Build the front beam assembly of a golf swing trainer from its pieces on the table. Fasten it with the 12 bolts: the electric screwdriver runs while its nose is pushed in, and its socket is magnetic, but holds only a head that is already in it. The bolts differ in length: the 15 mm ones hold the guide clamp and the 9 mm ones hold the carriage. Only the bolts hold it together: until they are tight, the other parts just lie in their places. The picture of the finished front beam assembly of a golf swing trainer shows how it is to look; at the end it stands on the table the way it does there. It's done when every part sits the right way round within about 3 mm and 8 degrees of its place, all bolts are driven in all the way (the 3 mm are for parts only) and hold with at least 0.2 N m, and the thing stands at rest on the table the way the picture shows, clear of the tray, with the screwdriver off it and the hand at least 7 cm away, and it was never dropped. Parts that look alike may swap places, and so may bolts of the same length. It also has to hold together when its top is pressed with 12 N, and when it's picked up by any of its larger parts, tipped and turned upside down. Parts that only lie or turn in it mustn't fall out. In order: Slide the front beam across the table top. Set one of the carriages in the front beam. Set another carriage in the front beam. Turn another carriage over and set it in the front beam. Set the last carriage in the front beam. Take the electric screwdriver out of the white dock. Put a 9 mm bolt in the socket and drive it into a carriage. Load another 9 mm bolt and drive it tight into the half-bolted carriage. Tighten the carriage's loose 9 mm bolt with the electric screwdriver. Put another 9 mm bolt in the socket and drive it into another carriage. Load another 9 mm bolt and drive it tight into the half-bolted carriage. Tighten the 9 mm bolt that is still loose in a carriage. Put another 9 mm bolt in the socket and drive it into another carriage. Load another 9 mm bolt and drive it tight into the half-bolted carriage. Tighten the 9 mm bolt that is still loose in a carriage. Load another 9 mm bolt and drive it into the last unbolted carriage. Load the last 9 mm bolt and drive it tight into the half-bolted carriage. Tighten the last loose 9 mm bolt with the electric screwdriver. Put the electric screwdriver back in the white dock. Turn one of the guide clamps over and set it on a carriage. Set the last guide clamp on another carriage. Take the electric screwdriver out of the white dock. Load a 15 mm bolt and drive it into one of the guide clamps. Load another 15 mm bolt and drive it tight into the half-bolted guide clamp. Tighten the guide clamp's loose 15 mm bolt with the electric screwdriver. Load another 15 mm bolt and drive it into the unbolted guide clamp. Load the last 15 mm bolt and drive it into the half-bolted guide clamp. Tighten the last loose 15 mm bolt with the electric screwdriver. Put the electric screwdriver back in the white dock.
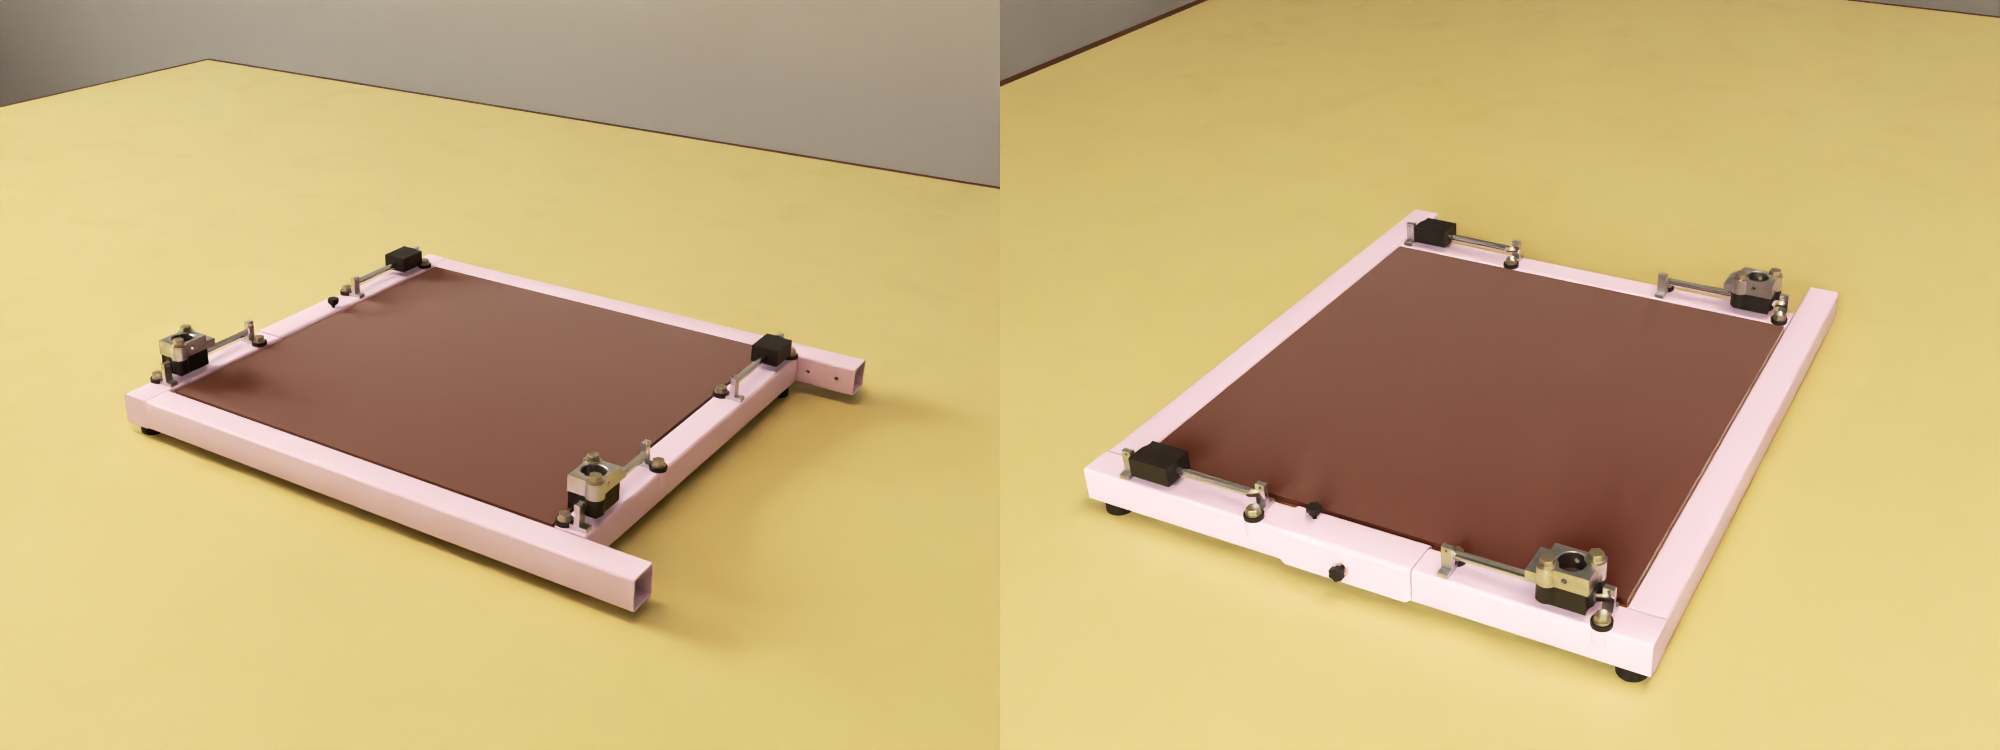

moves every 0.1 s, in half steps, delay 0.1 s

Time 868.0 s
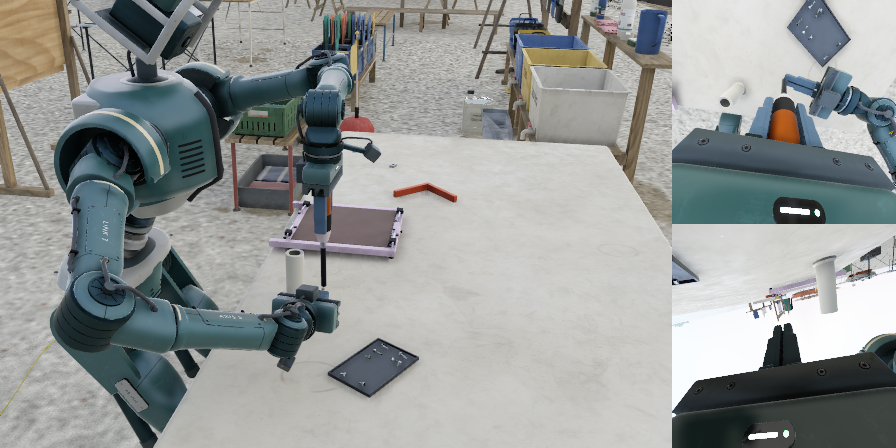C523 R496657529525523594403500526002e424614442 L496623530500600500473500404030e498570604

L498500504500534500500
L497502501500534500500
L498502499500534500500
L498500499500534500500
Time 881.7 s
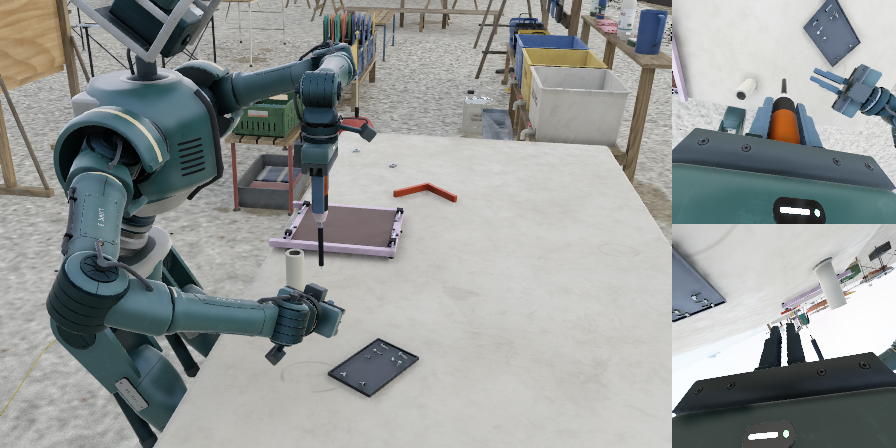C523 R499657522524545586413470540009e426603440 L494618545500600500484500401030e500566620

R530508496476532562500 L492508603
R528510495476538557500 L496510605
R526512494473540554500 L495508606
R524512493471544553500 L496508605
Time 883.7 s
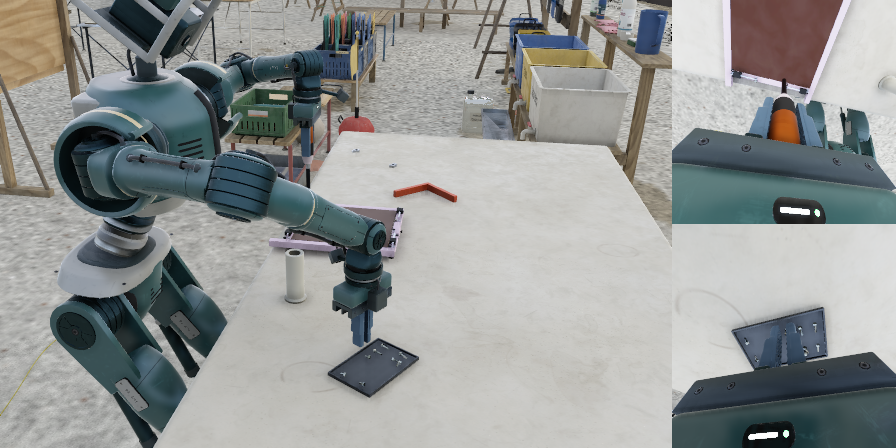C523 R515674515500600501567499574009e470580468 L483628655499600500484500401030e429591705

L495508602
L494510595
L494516590
L494524579
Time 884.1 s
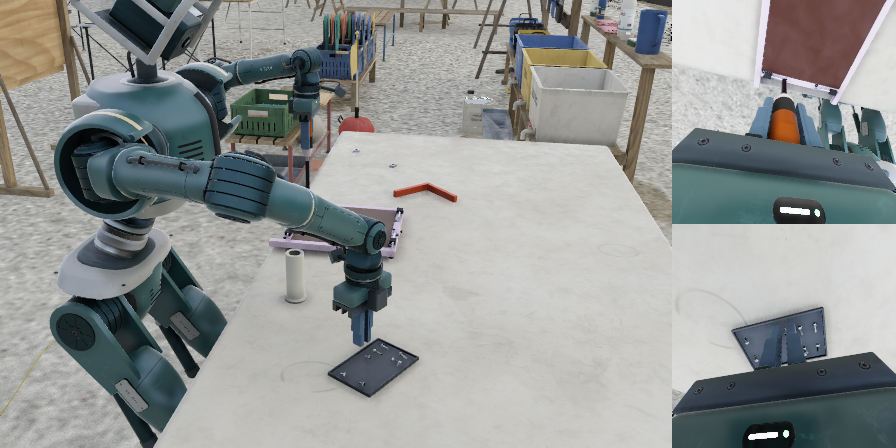C523 R515674515500600501567499574009e470580468 L481631676499600500484500401030e414593704

L494530562
L496530541
L499526522
L498516508
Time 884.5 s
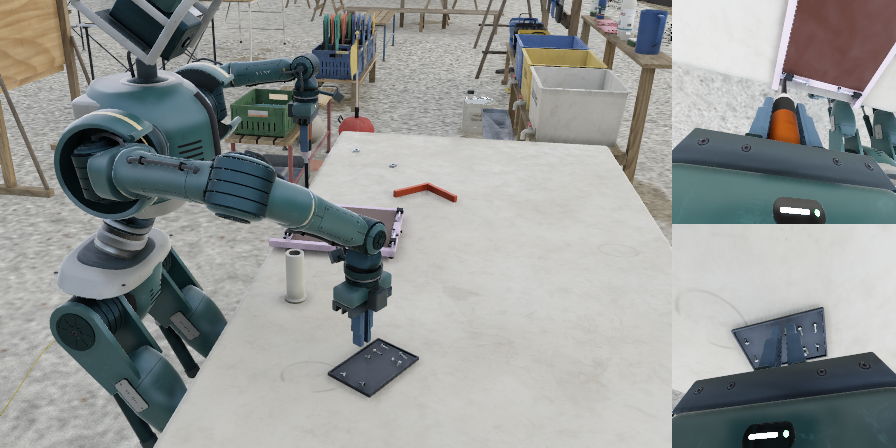C523 R515674515500600501567499574009e470580468 L480637686499600500484500401030e408593702

L499506502
hold
hold
hold
hold
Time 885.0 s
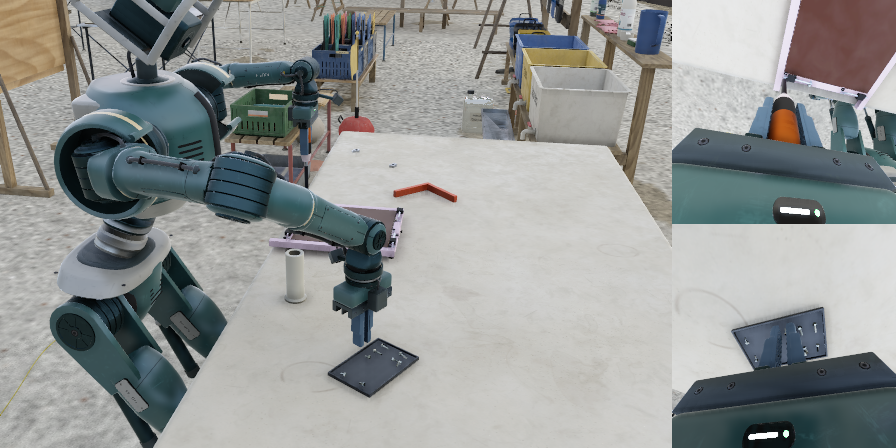C523 R515674515500600501567499574009e470580468 L480638686499600500484500401030e408593702

hold
hold
hold
hold
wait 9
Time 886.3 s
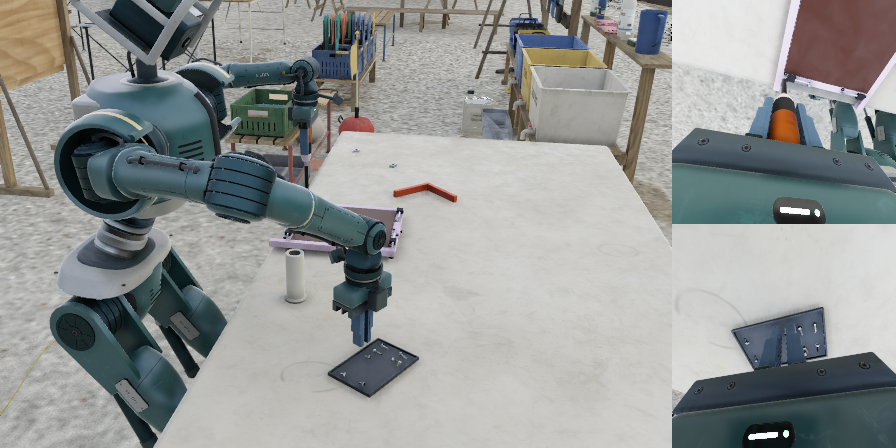C523 R515674515500600501567499574009e470580468 L480638686499600500484500401030e408593702

hold
hold
hold
hold
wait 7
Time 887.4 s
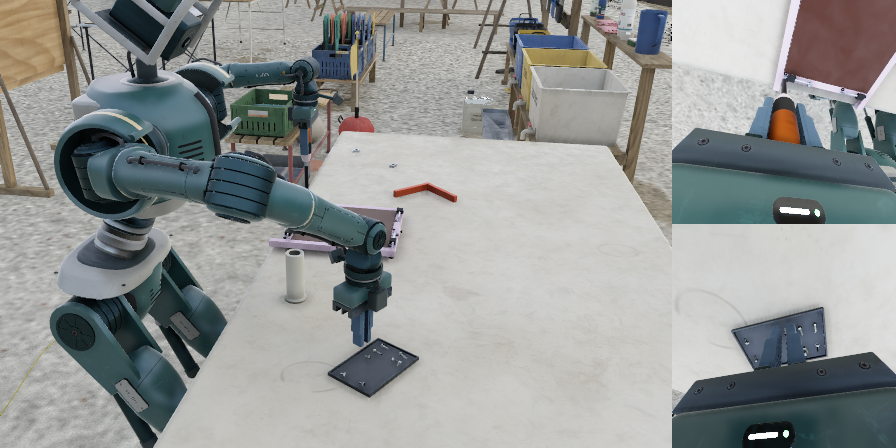C523 R515674515500600501567499574009e470580468 L480638686499600500484500401030e408593702

hold
hold
hold
hold
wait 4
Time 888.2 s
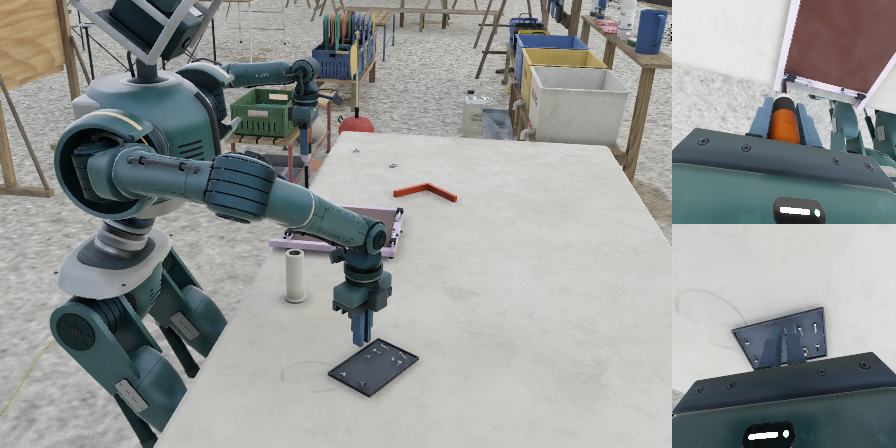C523 R515674515500600501567499574009e470580468 L480638686499600500484500401030e408593702

hold
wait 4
L503500499
L504504497
L506508497
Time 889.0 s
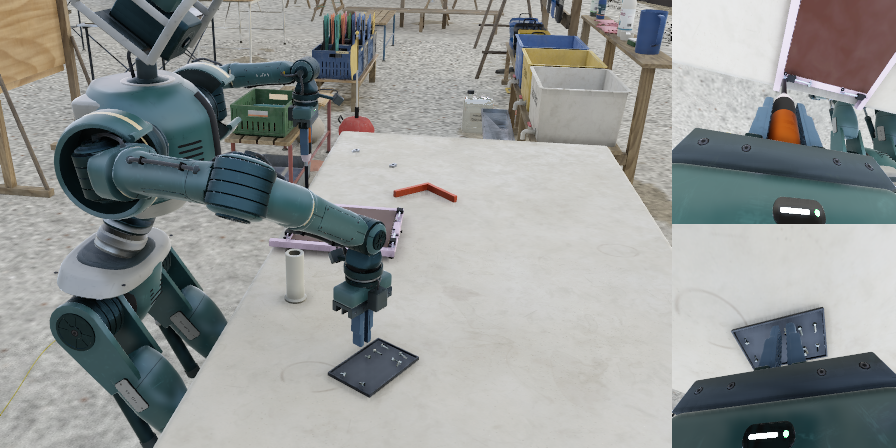C523 R515674515500600501567499574009e470580468 L480638686499600500484500401030e408593702

L506512497
L505514498
L505512498
L503508499
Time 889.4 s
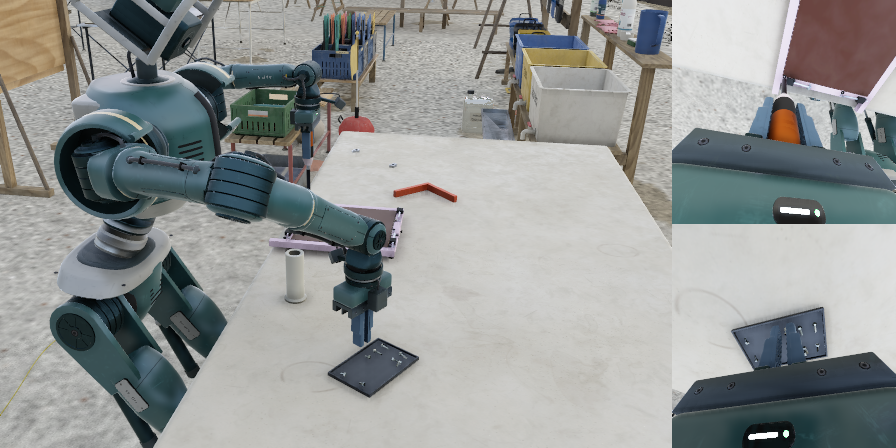C523 R515674515500600501567499574009e470580468 L482641686499600500484500401030e409593703

hold
hold
hold
hold
hold
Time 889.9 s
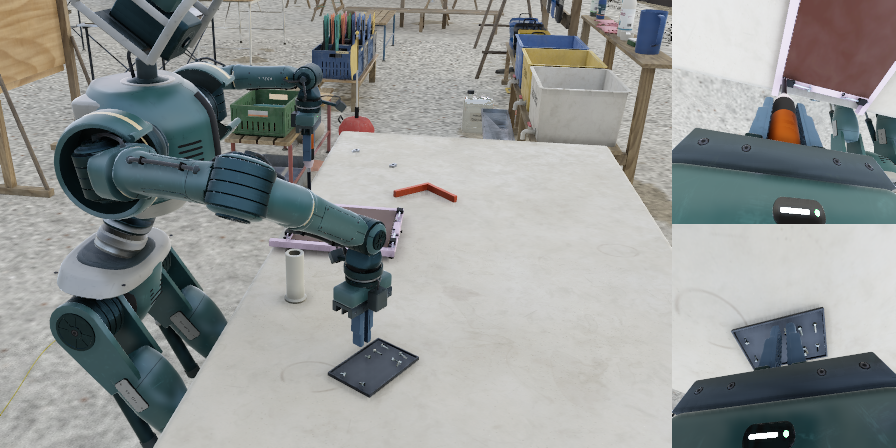C523 R515674515500600501567499574009e470580468 L482642686499600500484500401030e409593703

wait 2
L500502500
L500508500
hold
L500498500
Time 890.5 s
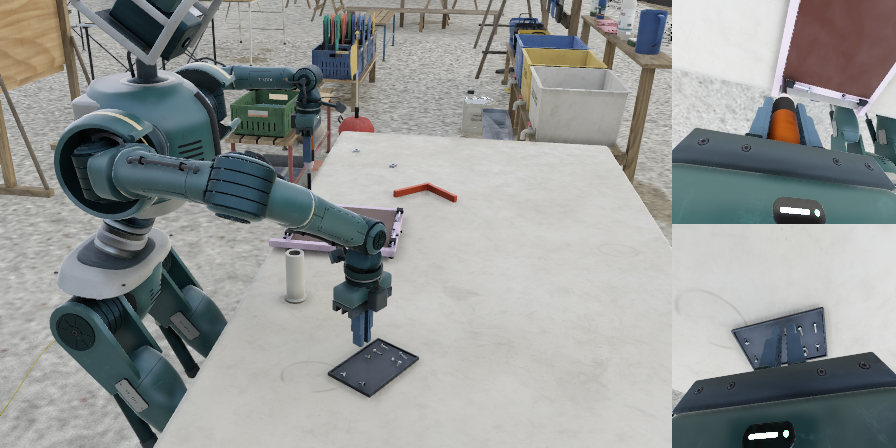C523 R515674515500600501567499574009e470580468 L482643686499600500484500401030e409592703

hold
hold
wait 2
Le498470499
hold
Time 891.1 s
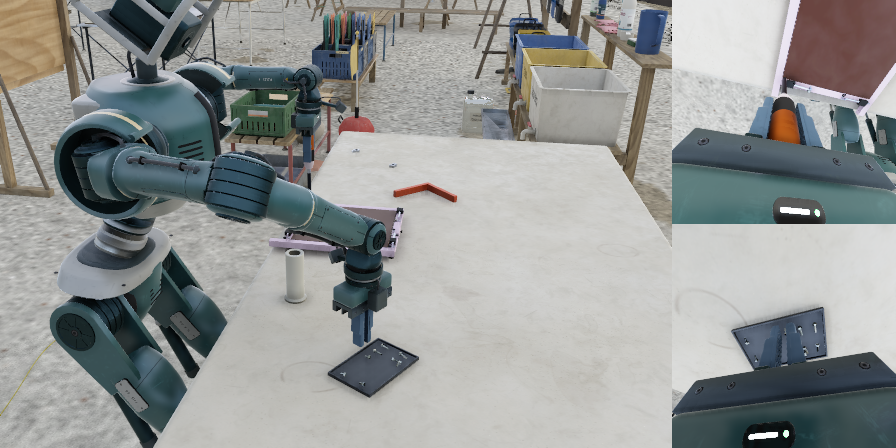C523 R515674515500600501567499574009e470579468 L482643686499600500484500401030e409590703

L500500500
L500502500
L500500500
L500502500
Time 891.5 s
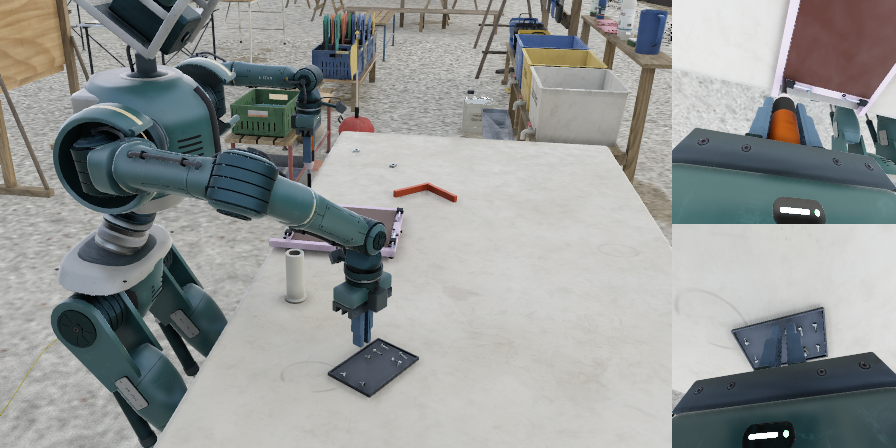C523 R515674515500600501567499574009e470579469 L482643686499600500484500401030e409589703

hold
hold
hold
hold
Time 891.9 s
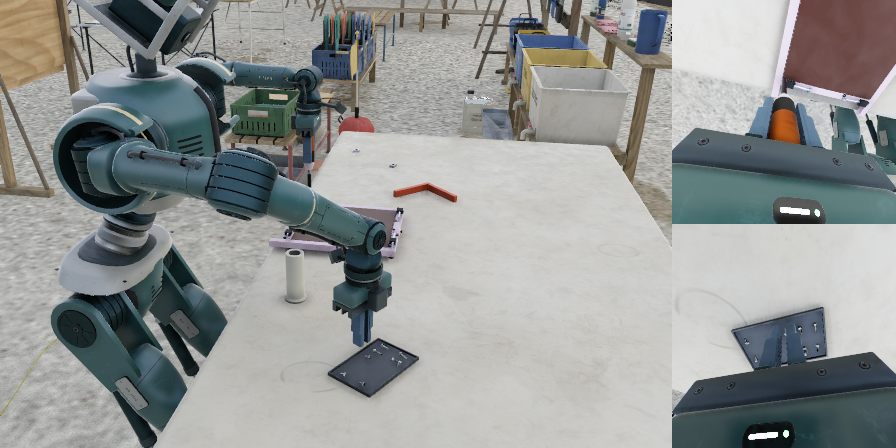C523 R515674515500600501567499574009e470579469 L482644686499600500484500401030e409589703

hold
Le498468499
hold
hold
L500502500
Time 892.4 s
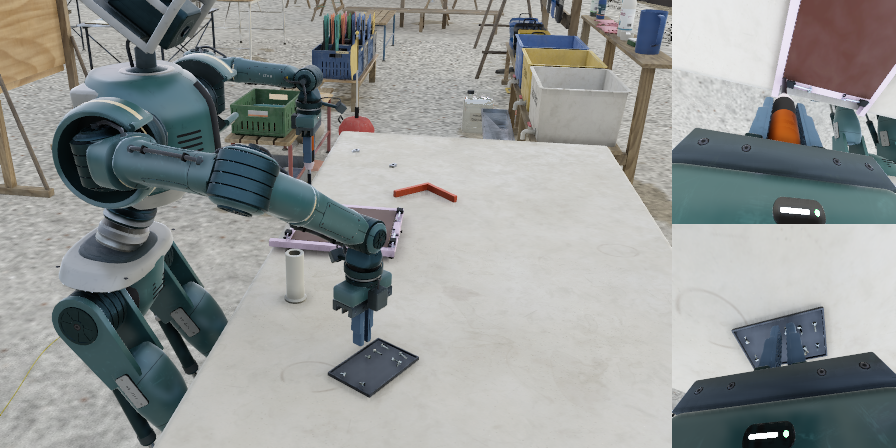C523 R515674515500600501567499574009e471578469 L482644686499600500484500401030e409584703

L498498499
hold
L499500497
hold
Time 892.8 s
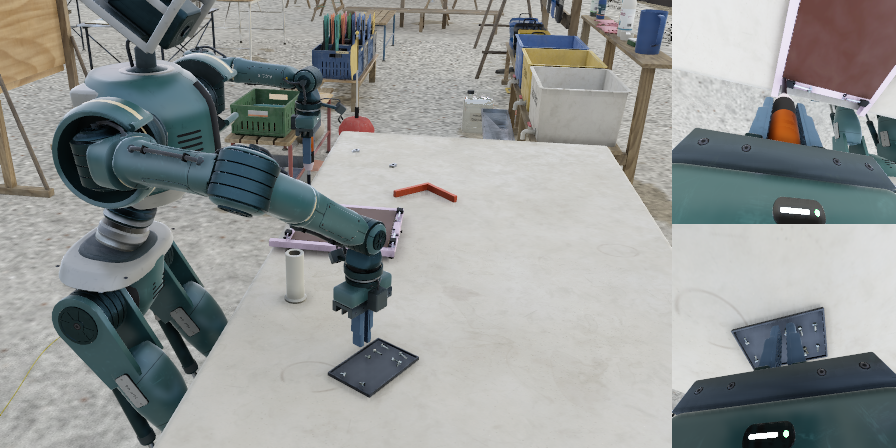C523 R515674515500600501567499574009e471578469 L482644685499600500484500401030e409584703

L503500499
hold
L504500502
L503502504
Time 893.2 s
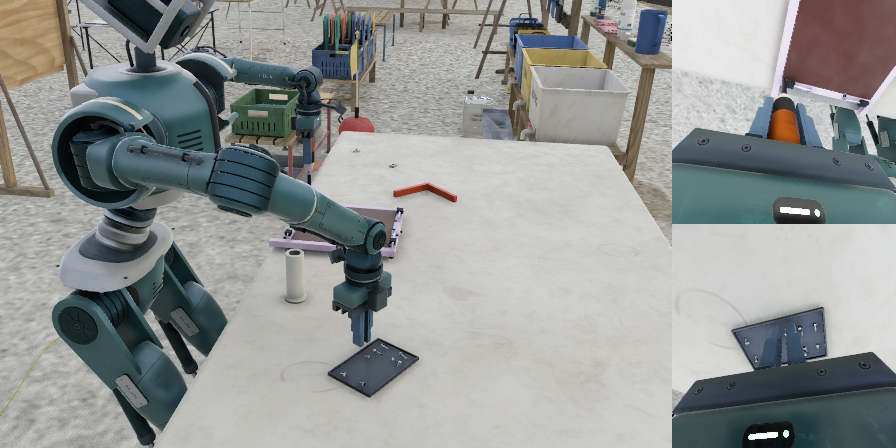C523 R515674515500600501567499574009e471578469 L482644685499600500484500401030e410584703

L498500504
hold
L496500500
hold
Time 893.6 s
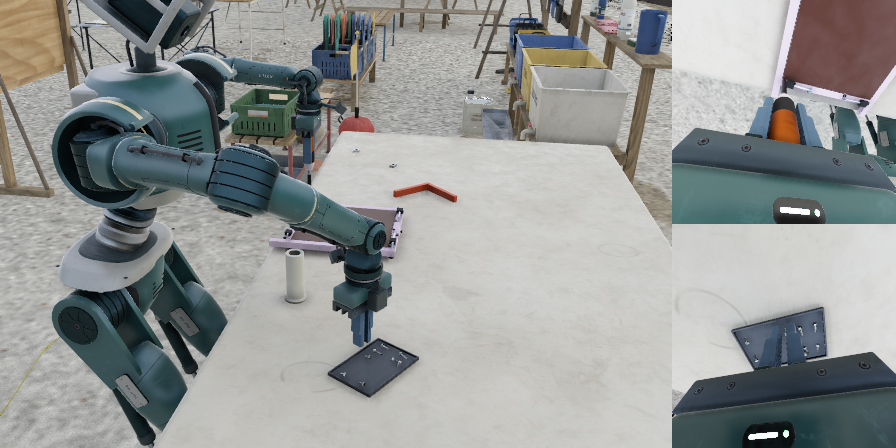C523 R515674515500600501567499574009e471578469 L482644686500600500484500401030e409584703

L498502499
L501500498
hold
hold
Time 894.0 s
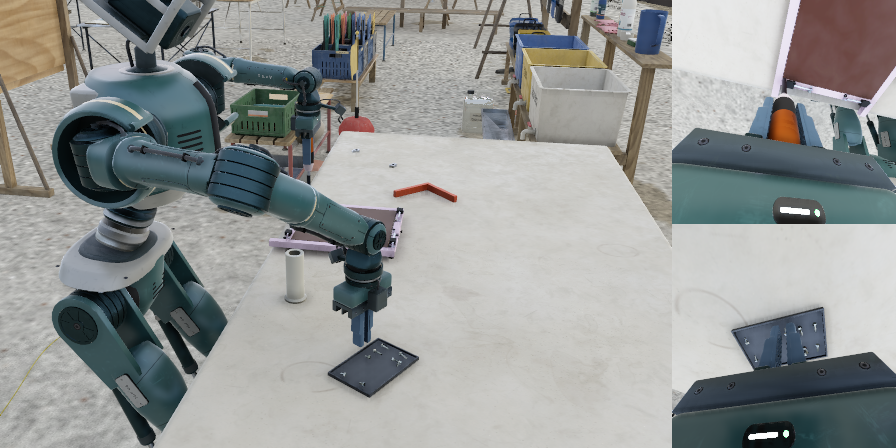C523 R515674515500600501567499574009e471578469 L482645686499600500484500401030e409584703

hold
hold
Le515390492
hold
hold
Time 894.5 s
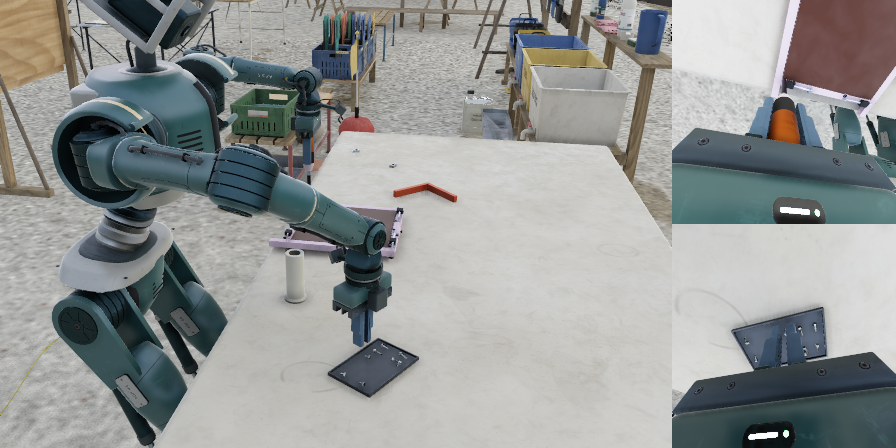C523 R515674515500600501567499574009e471578469 L481645686499600500484500401030e410574702

hold
hold
hold
hold
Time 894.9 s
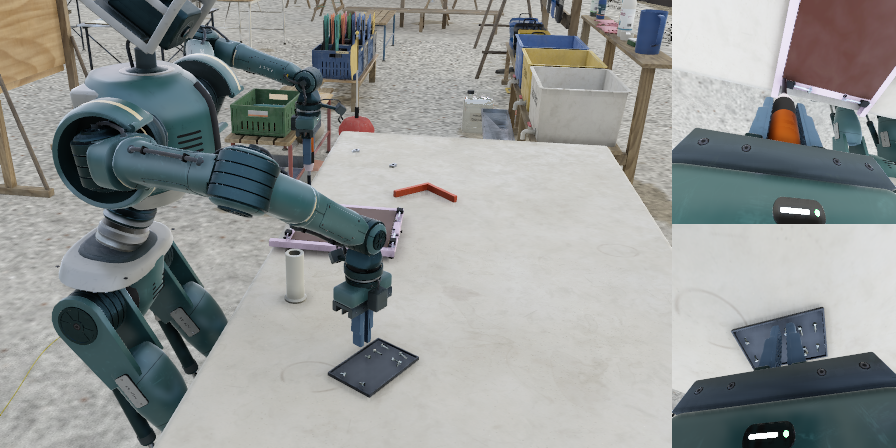C523 R515674515500600501567499574009e471578469 L482644685499600500484500401030e411571702

hold
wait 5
L497500501
hold
L497500501
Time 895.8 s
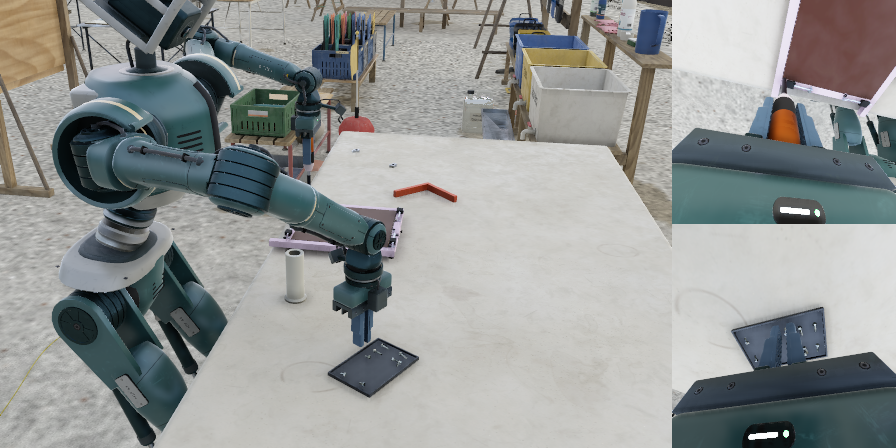C523 R515674515500600501567499574009e471578469 L482645686499600500484500401030e411570702

L497500501
L498500499
hold
L501500498
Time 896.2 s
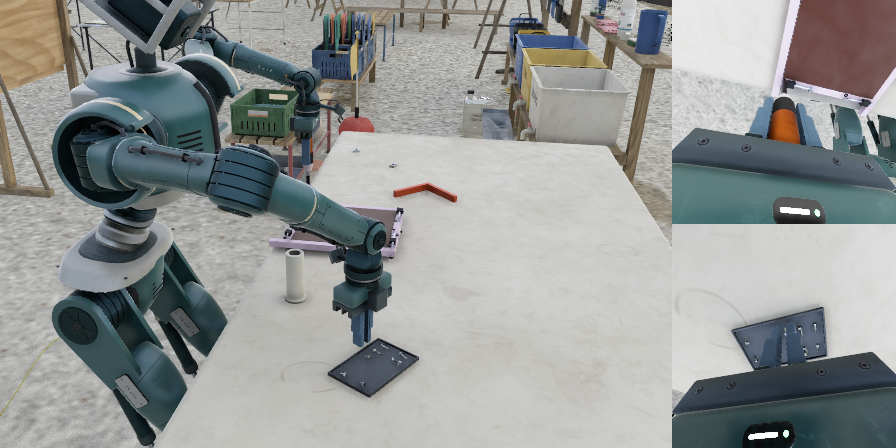C523 R515674515500600501567499574009e471578469 L481645686500600500484500401030e411570702

L503500499
hold
L502502501
hold
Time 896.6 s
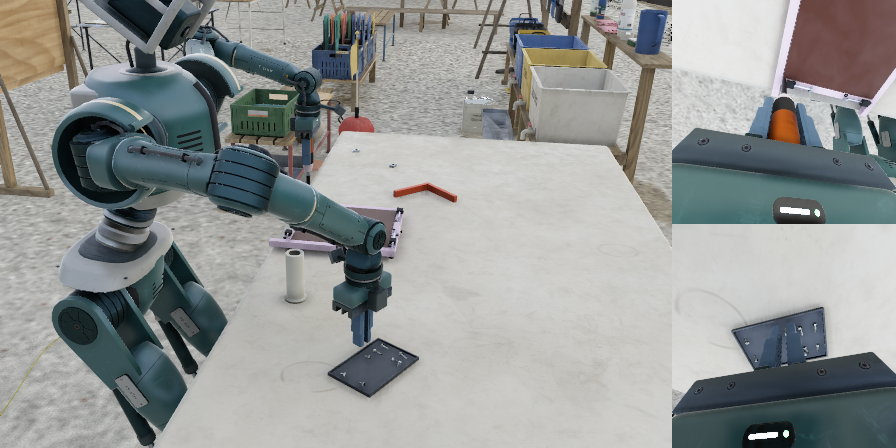C523 R515674515500600501567499574009e471578469 L481645686499600500484500401030e411570702

L499500502
hold
L497500501
L498500499
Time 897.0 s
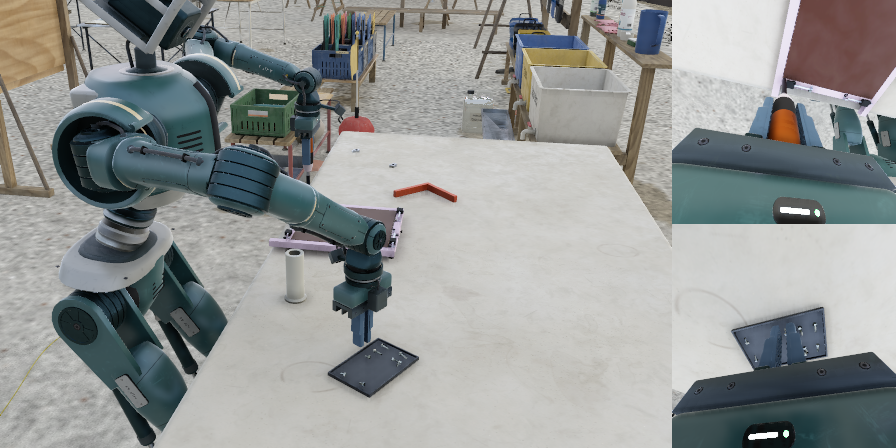C523 R515674515500600501567499574009e471578469 L481645686499600500484500401030e411570702

hold
L501502498
L504500497
L500500500
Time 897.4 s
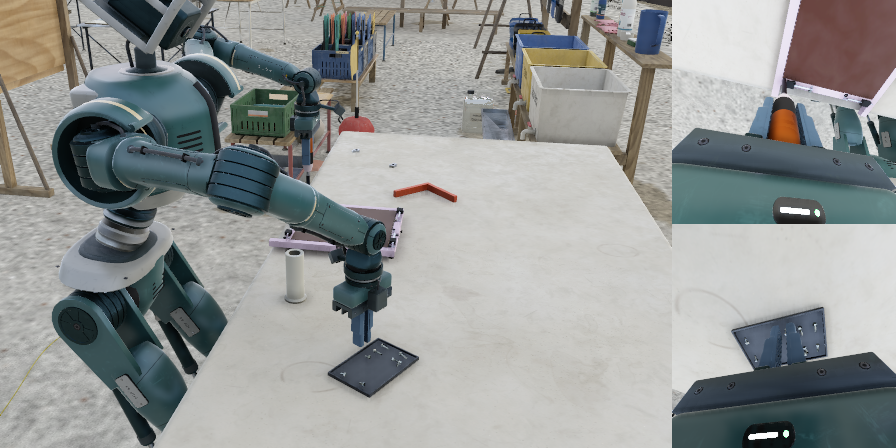C523 R515674515500600501567499574009e471578469 L481645686499600501484501401030e411570702

L496500503
hold
hold
hold
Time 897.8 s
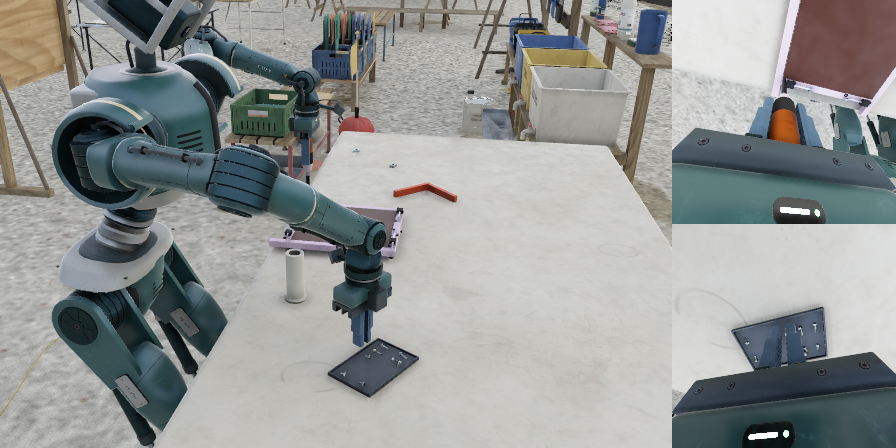C523 R515674515500600501567499574009e471578469 L481645686500600500484500401030e410570701

hold
Le531408480
hold
L501502498
L504502497
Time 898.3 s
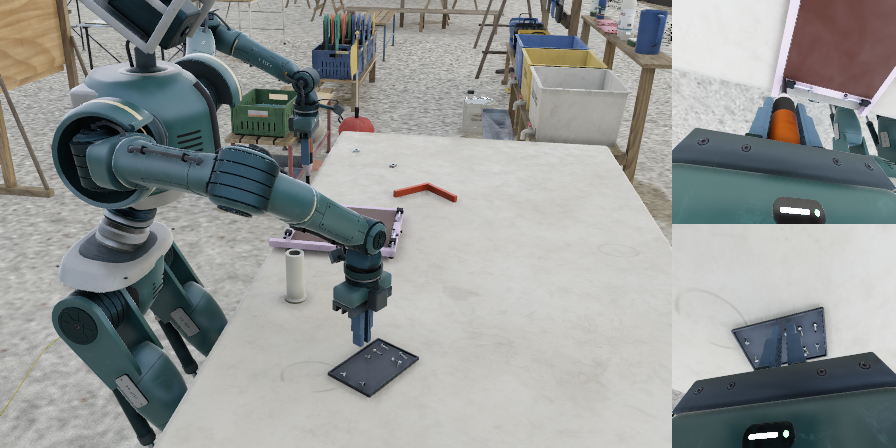C523 R515674515500600501567499574009e471578469 L481645686500600500484500401030e414558699

hold
hold
hold
hold
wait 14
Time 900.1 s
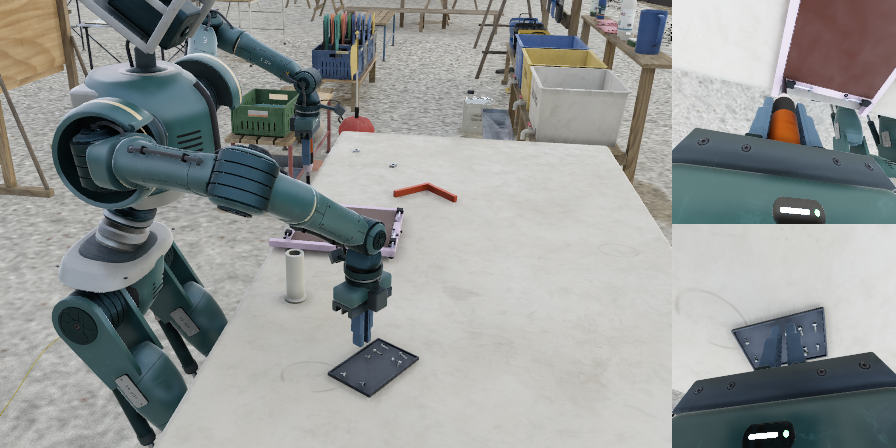C523 R515674515500600501567499574009e471578469 L481645686499600500484500401030e415559699

hold
hold
hold
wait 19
L502508501
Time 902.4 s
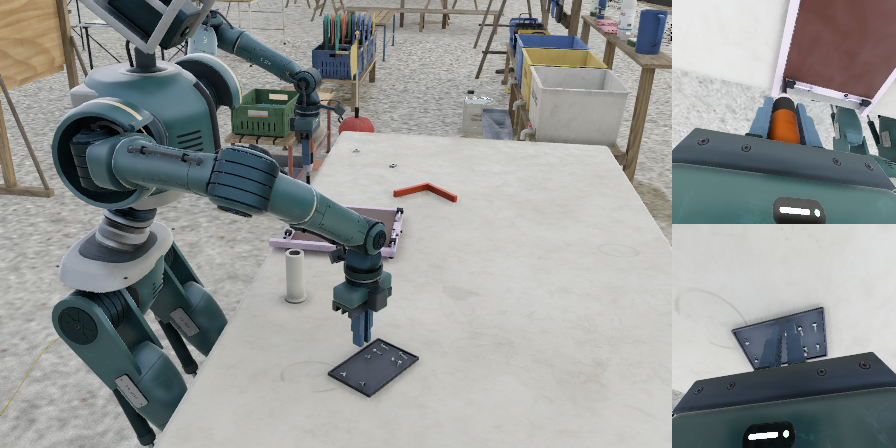C523 R515674515500600501567499574009e471578469 L481645686499600500484500401030e415559699

L502512501
hold
L500508500
hold
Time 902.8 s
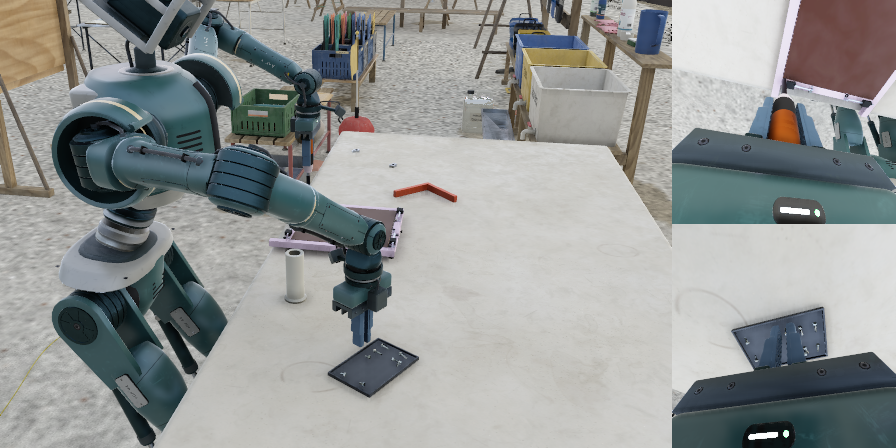C523 R515674515500600501567499574009e471578469 L481646686499600500484500401030e415559699

L500508500
hold
L502510501
hold
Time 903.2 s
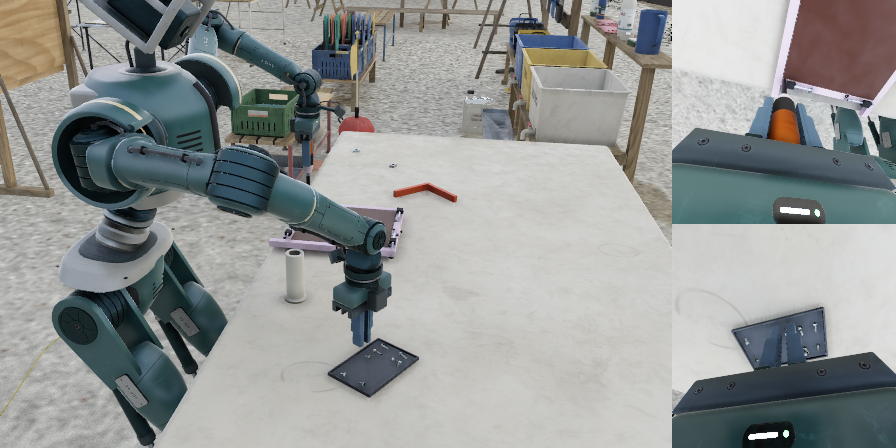C523 R515674515500600501567499574009e471578469 L481646686499600500484500401030e415559699

hold
L500508500
L500510500
hold
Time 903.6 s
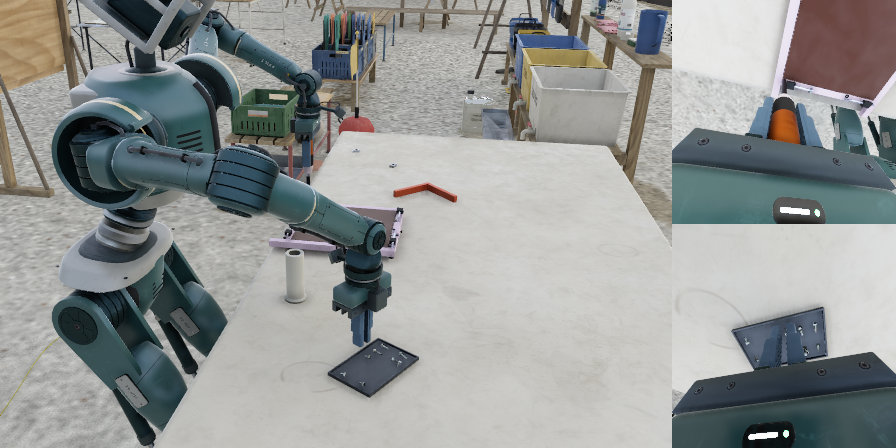C523 R515674515500600501567499574009e471578469 L481646686499600501484500401030e415559699

hold
hold
hold
L500510500
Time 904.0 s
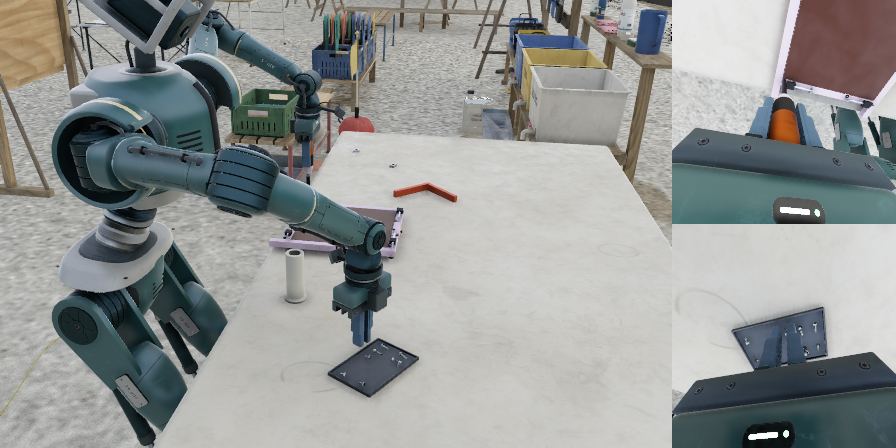C523 R515674515500600501567499574009e471578469 L481647686499600500484500401030e415559699

hold
hold
L502510501
hold
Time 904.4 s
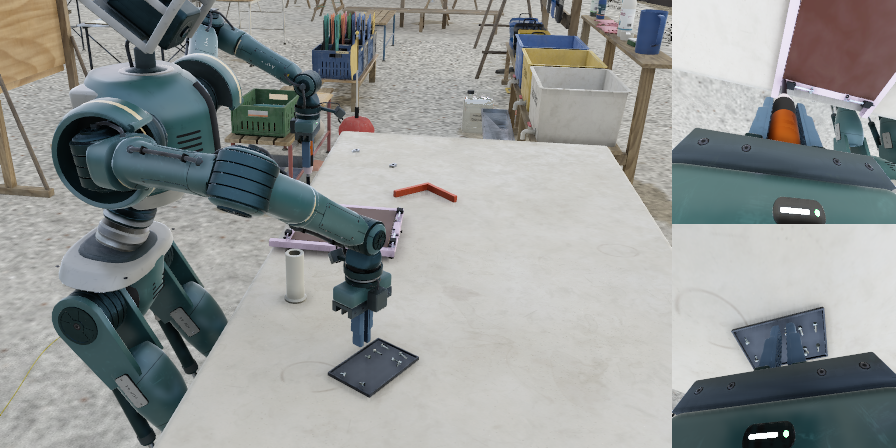C523 R515674515500600501567499574009e471578469 L481647686499600500484500401030e415559699

hold
L500510500
hold
hold
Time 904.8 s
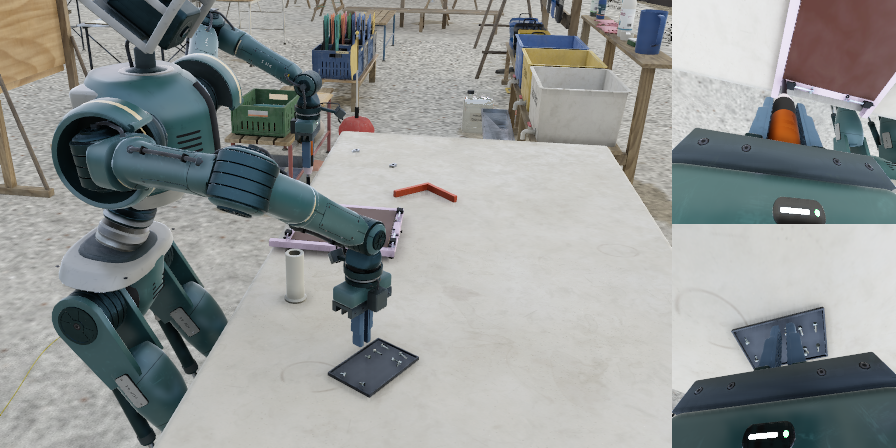C523 R515674515500600501567499574009e471578469 L481647686499600501484500401030e416559699

hold
L500510500
hold
hold
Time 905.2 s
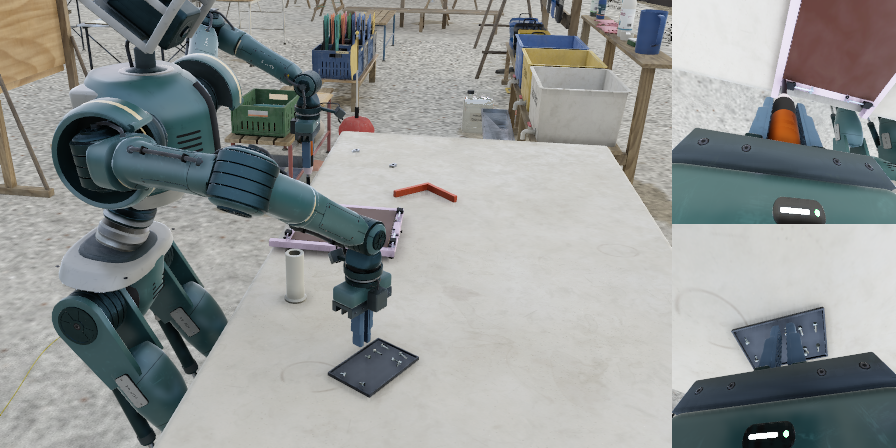C523 R515674515500600501567499574009e471578469 L481647686499600501484500401030e416559699

hold
hold
hold
Le540430476
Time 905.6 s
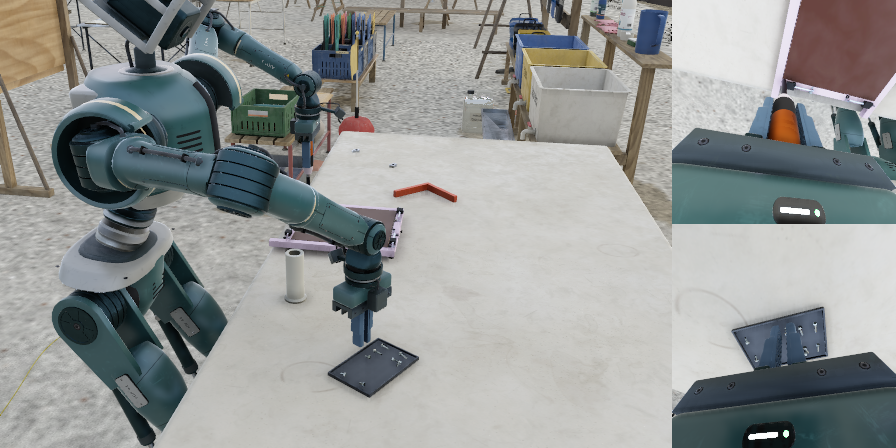C523 R515674515500600501567499574009e471578469 L481647686499600501484500401030e415559699

hold
L502510501500502500500
hold
L500508500498498499500
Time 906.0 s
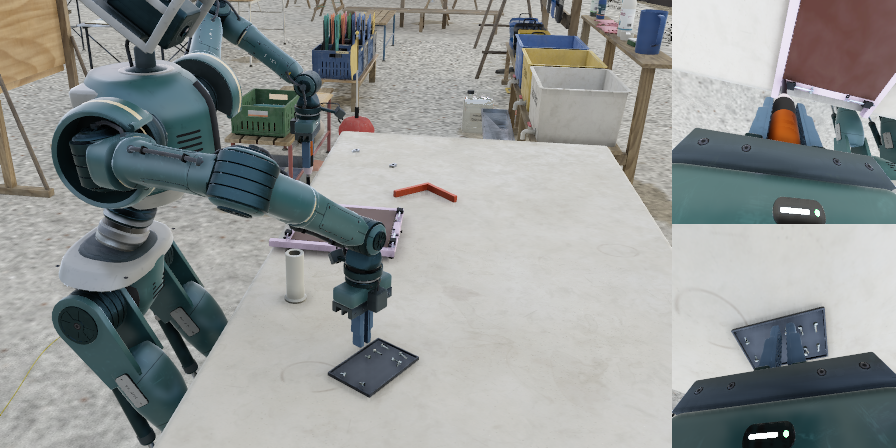C523 R515674515500600501567499574009e471578469 L481647686499600500483500401030e420550696

L500506500
L500498500501496498500
L500488500500494500500
L500478500500494500500
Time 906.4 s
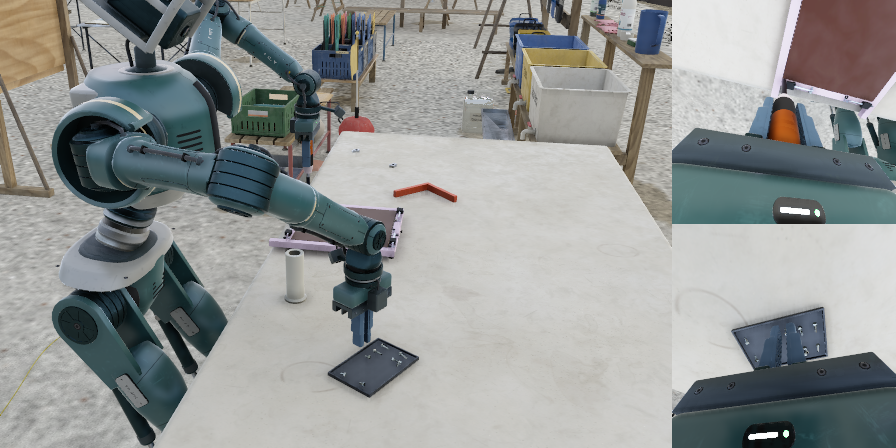C523 R515674515500600501567499574009e471578469 L481646686499600500486500401030e419549696

L498470499
L499472493
L499480486
L493490471498502499500
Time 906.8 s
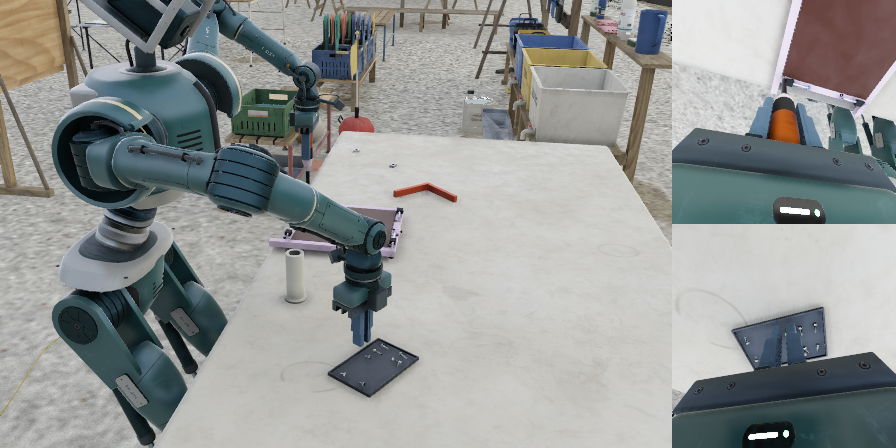C523 R515674515500600501567499574009e471578469 L481640684499600500488500401030e417547694

L486498458498504499500
L481502447500506500500
L479506446
L484508455500504500500
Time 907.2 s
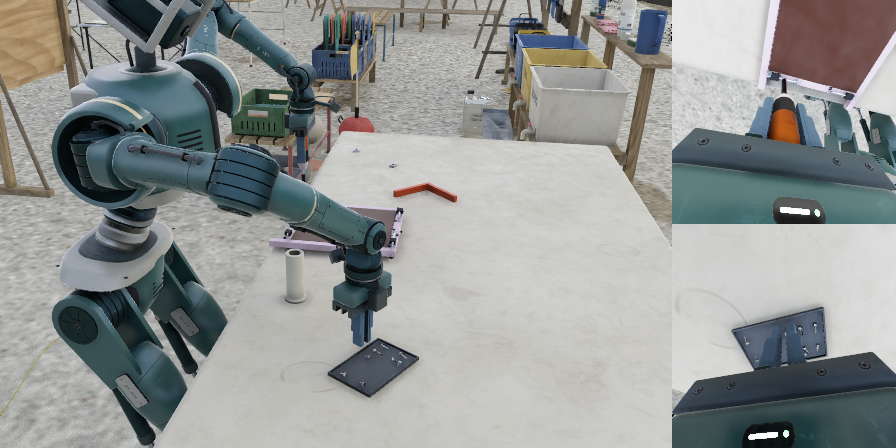C523 R515674515500600501567499574009e471578469 L477641674500600500485500401030e417546694

L490508472
L494506485
L498504495
hold
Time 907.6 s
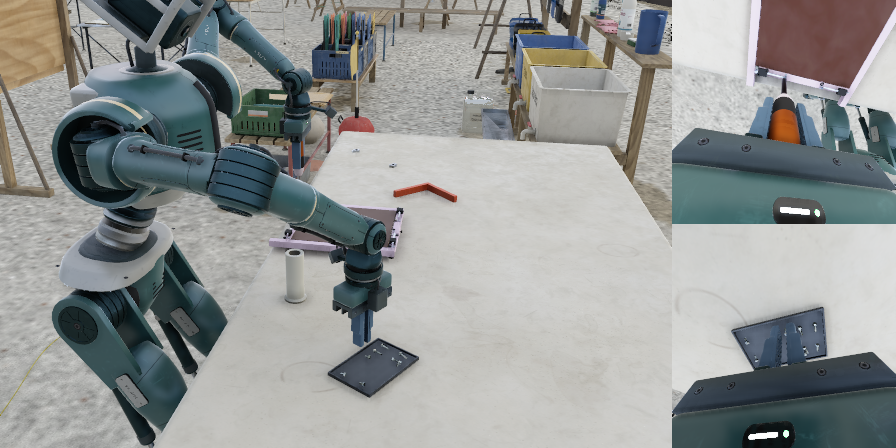C523 R515674515500600501567499574009e471578469 L476643670500600500483500401030e418546694

L500500500
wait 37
L500500500
L498504499
hold
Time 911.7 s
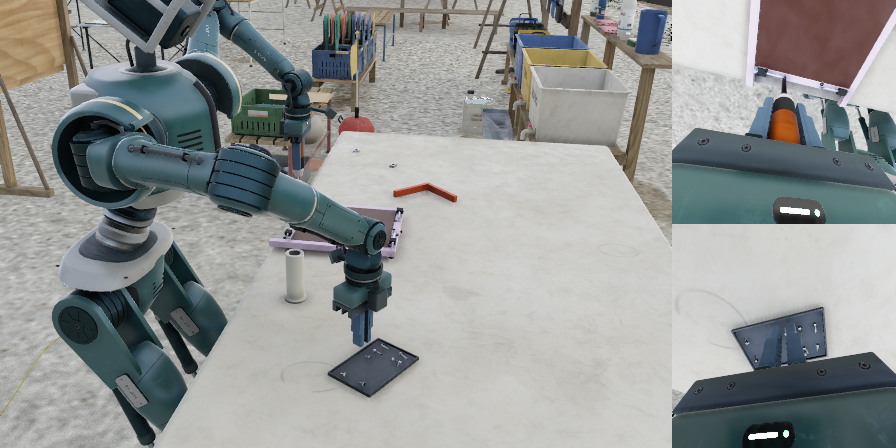C523 R515674515500600501567499574009e471578469 L476643670500600500484500401030e418546694

L498502499
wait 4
L500500500
hold
L503500499
